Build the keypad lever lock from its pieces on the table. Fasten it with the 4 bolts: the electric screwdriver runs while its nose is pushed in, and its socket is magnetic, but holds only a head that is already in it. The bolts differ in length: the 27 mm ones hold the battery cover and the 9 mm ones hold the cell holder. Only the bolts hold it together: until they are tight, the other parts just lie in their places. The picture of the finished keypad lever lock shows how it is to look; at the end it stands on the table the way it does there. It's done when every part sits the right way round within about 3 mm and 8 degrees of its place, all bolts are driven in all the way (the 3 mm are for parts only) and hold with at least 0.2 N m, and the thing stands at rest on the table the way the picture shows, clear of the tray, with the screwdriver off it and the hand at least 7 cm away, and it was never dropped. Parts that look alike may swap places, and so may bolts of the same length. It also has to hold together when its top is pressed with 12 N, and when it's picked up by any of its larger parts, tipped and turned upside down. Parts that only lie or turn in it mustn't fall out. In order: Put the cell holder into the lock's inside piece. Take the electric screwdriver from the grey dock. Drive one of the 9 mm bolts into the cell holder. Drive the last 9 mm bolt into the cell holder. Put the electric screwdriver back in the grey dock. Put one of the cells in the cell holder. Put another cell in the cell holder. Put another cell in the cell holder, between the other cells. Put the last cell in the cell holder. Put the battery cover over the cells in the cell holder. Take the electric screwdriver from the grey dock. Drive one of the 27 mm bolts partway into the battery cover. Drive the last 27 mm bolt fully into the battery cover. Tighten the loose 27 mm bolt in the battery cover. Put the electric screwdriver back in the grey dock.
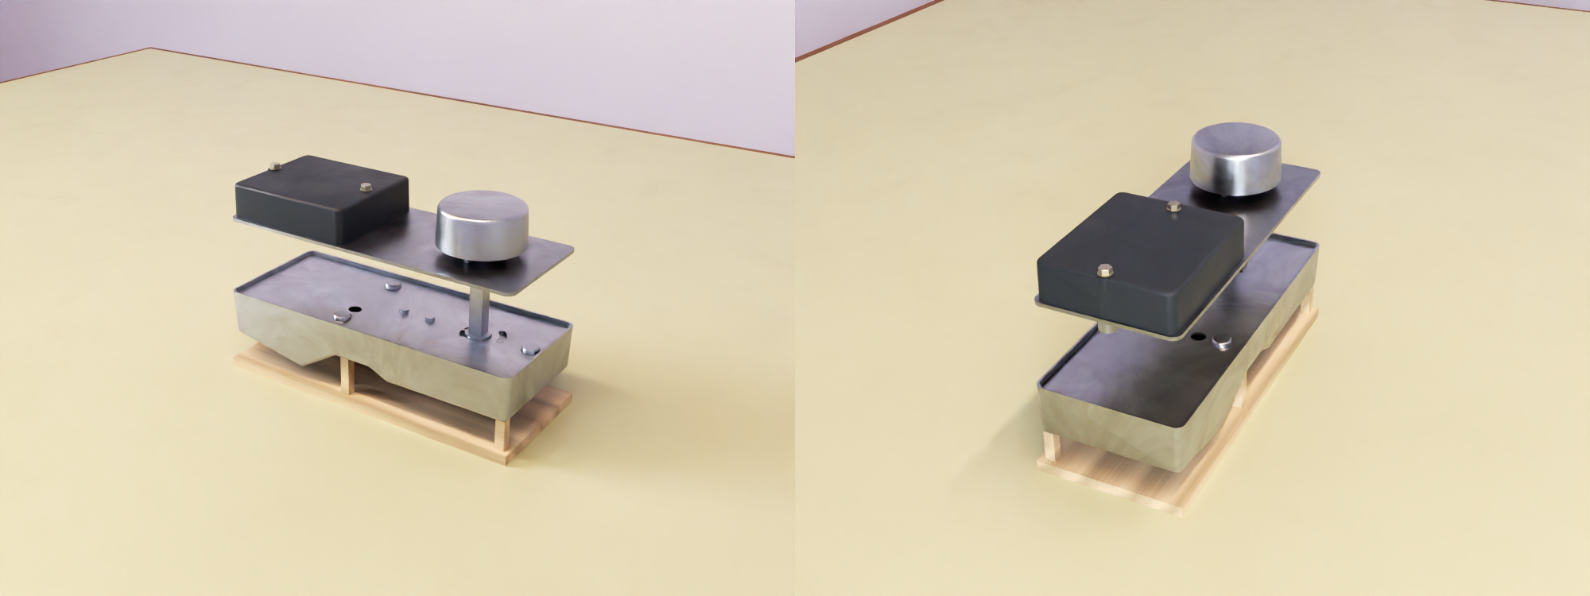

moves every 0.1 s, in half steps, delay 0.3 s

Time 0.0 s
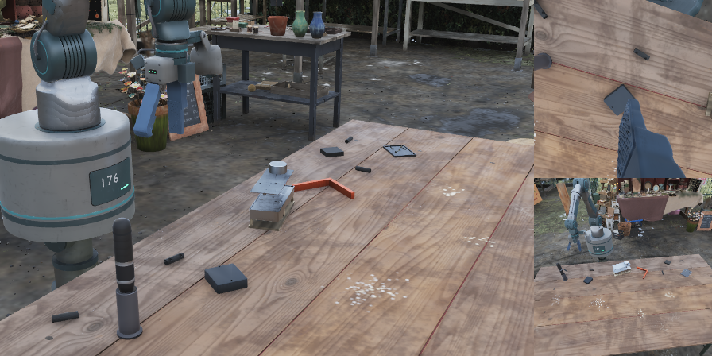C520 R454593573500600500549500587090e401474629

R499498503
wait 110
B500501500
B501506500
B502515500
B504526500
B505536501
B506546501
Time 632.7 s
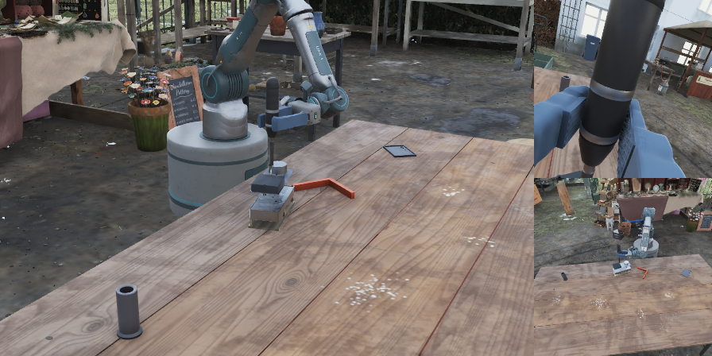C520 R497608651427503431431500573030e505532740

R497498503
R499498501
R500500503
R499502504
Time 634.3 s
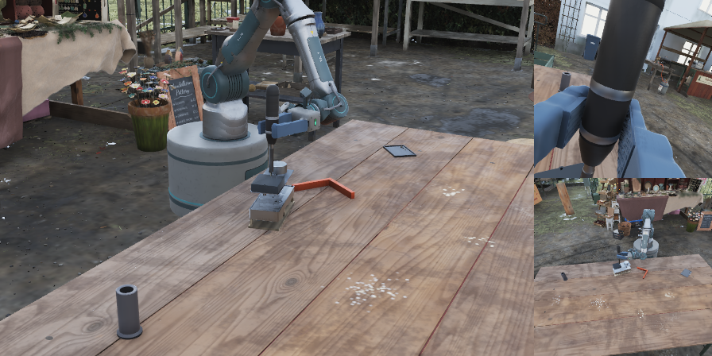C520 R497613650427503431431500573030e507534737

hold
R499498501
hold
R500500503
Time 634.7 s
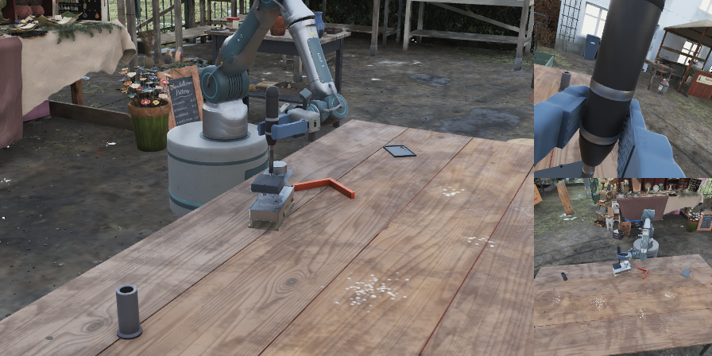C520 R497613650427503431431500573030e507534737

R500496503
hold
hold
hold
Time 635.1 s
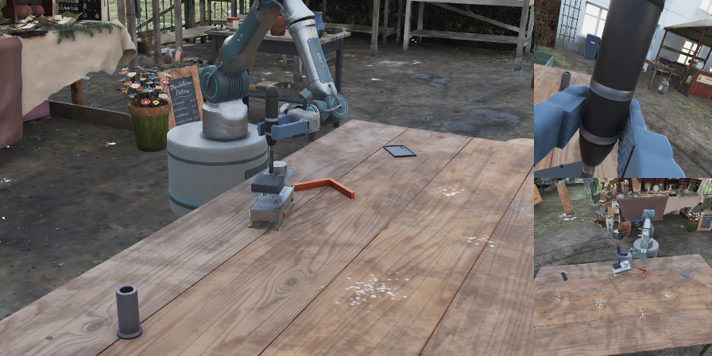C520 R497613650427503431431500573030e507535737

hold
hold
hold
hold
hold
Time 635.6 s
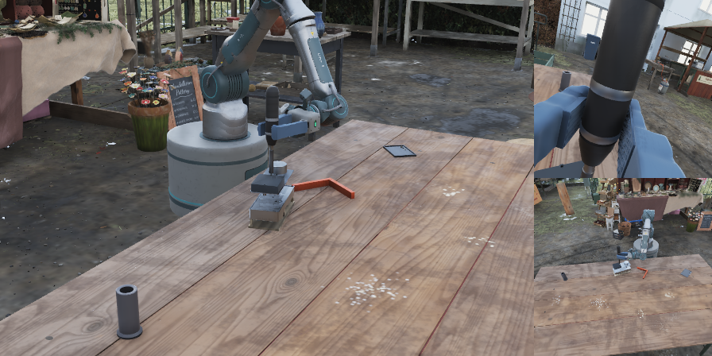C520 R497613650427503431431500573030e507534737

hold
hold
hold
R499498501
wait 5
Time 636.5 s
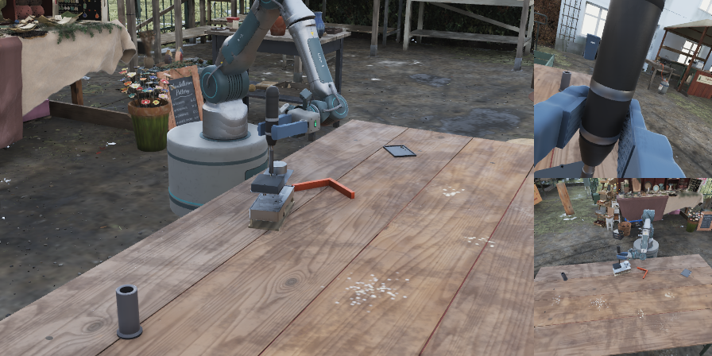C520 R497613650427503431431500573030e507535737

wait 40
R499496504
R499494504
hold
R500492503
hold
R499494504
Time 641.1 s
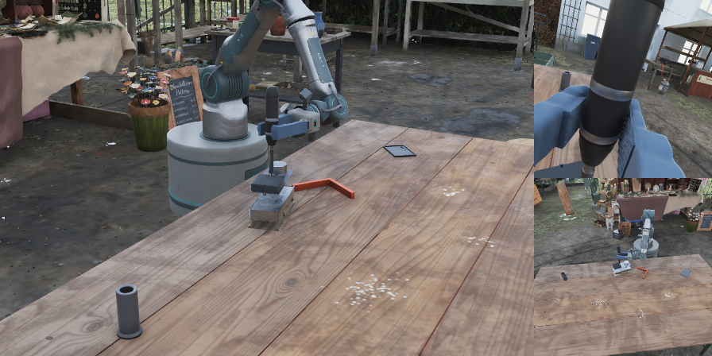C520 R497613650427503431431500573030e507534737

hold
hold
hold
hold
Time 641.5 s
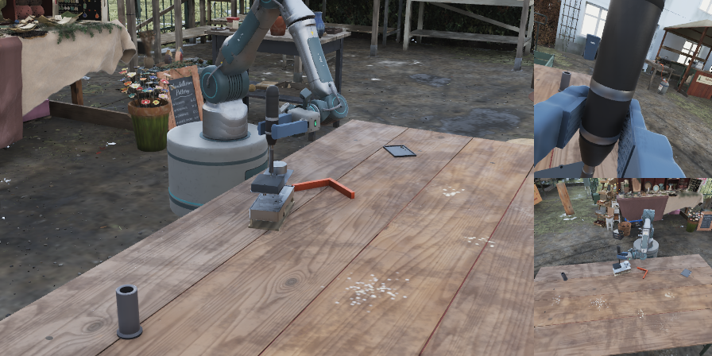C520 R497613651427503431431500573030e507534737

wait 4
R499498504
hold
R500498503
R500498503
hold
hold
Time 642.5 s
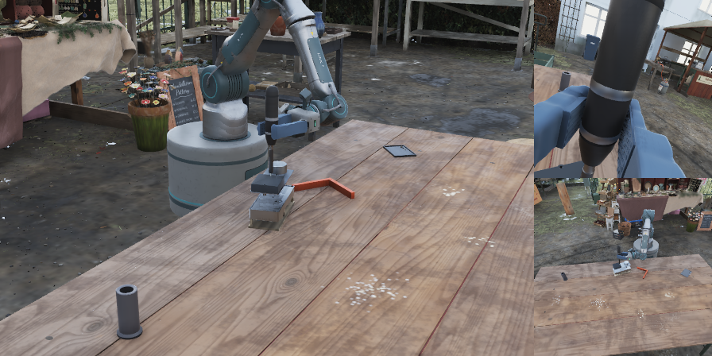C520 R497613651427503431431500573030e507534737

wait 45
R499494501
hold
R500494503
hold
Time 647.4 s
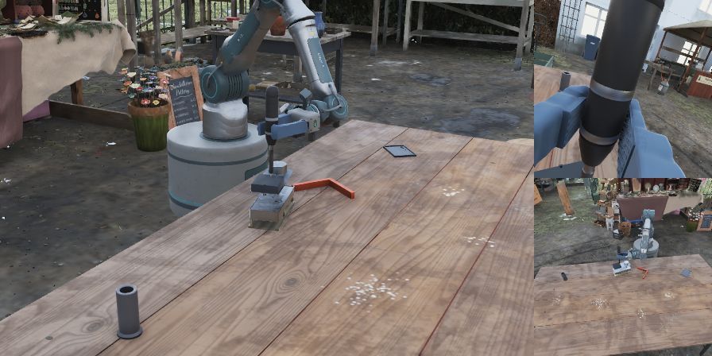C520 R497613651427503431431500573030e507534737

hold
hold
R499498504
hold
